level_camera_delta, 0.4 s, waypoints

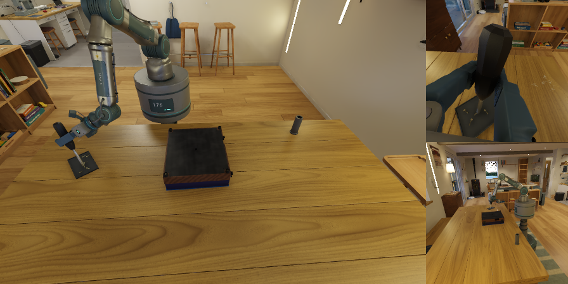R -636 574 651, -87 48 -12, 0 25 97, 31. Base. Camera 1467, 1 67 75, 100 -2 0

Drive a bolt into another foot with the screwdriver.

R507498497503529503469 B500500500
